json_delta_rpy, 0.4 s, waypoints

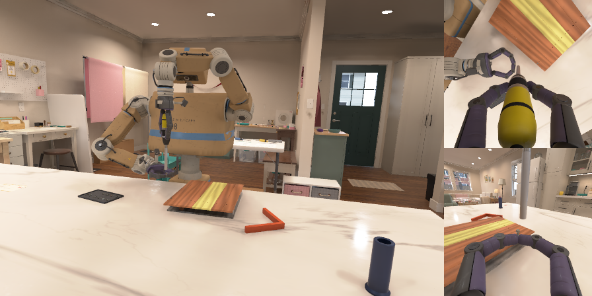R 389 46 97, 68 73 -2, 73 -68 0, 0, tips 0 -7 129, 0 6 130. L 400 44 259, 0 0 -100, 71 70 0, 24, tips 0 21 145, 0 -20 146. Base. Camera 1327 491 378, -96 -23 -16, -24 97 4

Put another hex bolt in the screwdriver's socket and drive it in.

{"right": {"position": {"x": 5.0, "y": 6.1, "z": 5.7}, "rotation": {"roll": 0.5, "pitch": 0.0, "yaw": -1.8}, "thumb": {"thumb_x": 0.0, "thumb_y": 2.2, "thumb_z": -1.2}, "index": {"index_x": 0.0, "index_y": -4.3, "index_z": -3.0}}, "left": {"position": {"x": 0.0, "y": -0.2, "z": 0.7}, "grip": 0.07, "thumb": {"thumb_x": 0.0, "thumb_y": -22.2, "thumb_z": -10.1}, "index": {"index_x": 0.0, "index_y": 31.1, "index_z": -15.0}}}
